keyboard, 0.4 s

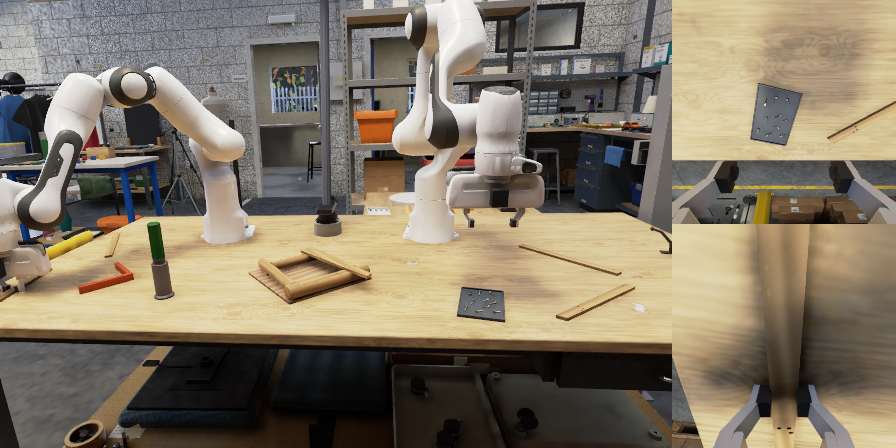R -864 423 1027, -1 100 0, 100 1 5, 20. L 339 256 911, 0 100 0, 99 0 -10, 80. Camera 436, -1 26 96, 100 4 0

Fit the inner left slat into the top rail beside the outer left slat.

R> d1 r15 w2 e1 l1 x20 L> a24 w8 i1 q5 j5
